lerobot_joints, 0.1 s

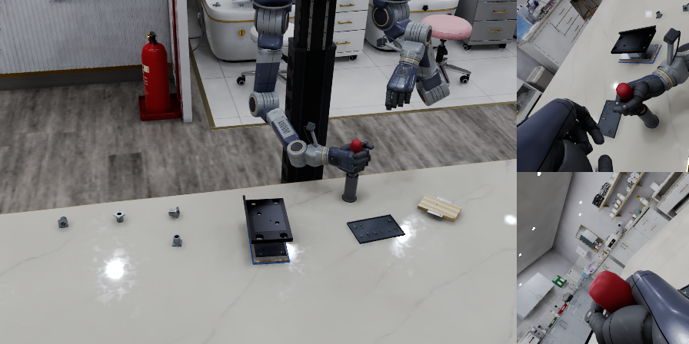R joints 23 11 -33 72 115 -52 -20, 500 29 173, -10 99 11, 99 9 10, 0, tips 35 62 103, 20 35 71, 5 36 69, -9 32 63, -22 31 60. L joints 29 48 -42 117 48 -106 7, 437 99 279, 0 0 -100, -77 64 0, 6, tips 18 -32 106, 18 -62 108, 7 -44 74, -10 -40 66, -21 -39 60. Torso joints 591. Base. Camera 1937 -651 1149, -80 18 -57, 20 98 2
{"right_j1.pos": 22.5, "right_j2.pos": 10.8, "right_j3.pos": -33.5, "right_j4.pos": 71.7, "right_j5.pos": 114.5, "right_j6.pos": -52.3, "right_j7.pos": -19.9, "right_grip.pos": 0, "right_thumb_x.pos": 35.3, "right_thumb_y.pos": 61.9, "right_thumb_z.pos": 103.5, "right_index_x.pos": 19.6, "right_index_y.pos": 35.1, "right_index_z.pos": 70.9, "right_middle_x.pos": 5.1, "right_middle_y.pos": 35.9, "right_middle_z.pos": 68.6, "right_ring_x.pos": -9.3, "right_ring_y.pos": 32.3, "right_ring_z.pos": 63.4, "right_little_x.pos": -22.0, "right_little_y.pos": 31.2, "right_little_z.pos": 60.4, "left_j1.pos": 29.1, "left_j2.pos": 48.2, "left_j3.pos": -41.7, "left_j4.pos": 117.0, "left_j5.pos": 48.2, "left_j6.pos": -106.2, "left_j7.pos": 6.7, "left_grip.pos": 6, "left_thumb_x.pos": 17.7, "left_thumb_y.pos": -32.1, "left_thumb_z.pos": 106.4, "left_index_x.pos": 18.0, "left_index_y.pos": -61.9, "left_index_z.pos": 108.0, "left_middle_x.pos": 6.6, "left_middle_y.pos": -43.9, "left_middle_z.pos": 74.1, "left_ring_x.pos": -9.9, "left_ring_y.pos": -40.0, "left_ring_z.pos": 65.9, "left_little_x.pos": -21.0, "left_little_y.pos": -38.9, "left_little_z.pos": 59.6, "t1.pos": 591.4, "forward.pos": 0.0, "left.pos": 0.0, "turn_left.pos": 0.0}

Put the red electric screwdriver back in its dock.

{"right_j1.pos": 23.0, "right_j2.pos": 10.4, "right_j3.pos": -33.5, "right_j4.pos": 73.2, "right_j5.pos": 112.9, "right_j6.pos": -51.9, "right_j7.pos": -18.2, "right_grip.pos": 0, "right_thumb_x.pos": 34.1, "right_thumb_y.pos": 64.4, "right_thumb_z.pos": 102.7, "right_index_x.pos": 21.6, "right_index_y.pos": 46.2, "right_index_z.pos": 56.0, "right_middle_x.pos": 4.7, "right_middle_y.pos": 43.9, "right_middle_z.pos": 59.6, "right_ring_x.pos": -10.2, "right_ring_y.pos": 41.3, "right_ring_z.pos": 55.3, "right_little_x.pos": -21.0, "right_little_y.pos": 40.0, "right_little_z.pos": 48.3, "left_j1.pos": 29.1, "left_j2.pos": 48.2, "left_j3.pos": -41.7, "left_j4.pos": 117.1, "left_j5.pos": 48.2, "left_j6.pos": -106.2, "left_j7.pos": 6.7, "left_grip.pos": 6, "left_thumb_x.pos": 17.8, "left_thumb_y.pos": -32.1, "left_thumb_z.pos": 106.4, "left_index_x.pos": 17.9, "left_index_y.pos": -62.0, "left_index_z.pos": 108.0, "left_middle_x.pos": 6.6, "left_middle_y.pos": -44.0, "left_middle_z.pos": 74.2, "left_ring_x.pos": -9.9, "left_ring_y.pos": -39.9, "left_ring_z.pos": 65.9, "left_little_x.pos": -21.6, "left_little_y.pos": -38.9, "left_little_z.pos": 59.7, "t1.pos": 591.4, "forward.pos": 0.1, "left.pos": -0.2, "turn_left.pos": 0.0}
